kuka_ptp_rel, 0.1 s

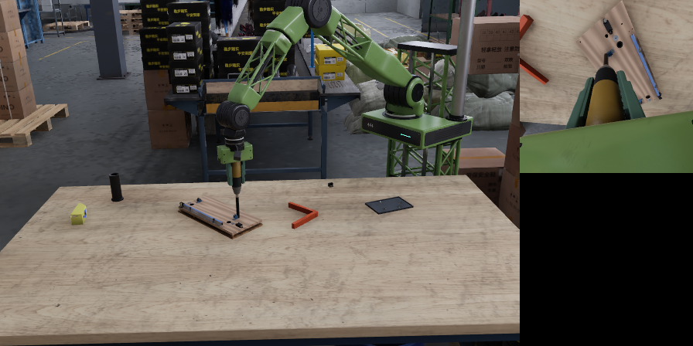R joints -6 53 85 2 41 105, 980 98 150, 2 2 -100, 99 -17 2, 34. Torso joints 698. Base. Camera 1822 1550 845, -51 -78 -37, -83 55 -3

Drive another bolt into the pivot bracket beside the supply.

PTP_REL {A1 0.51, A2 -0.40, A3 1.19, A4 2.46, A5 -1.81, A6 -2.25}
GRIP(24.0)
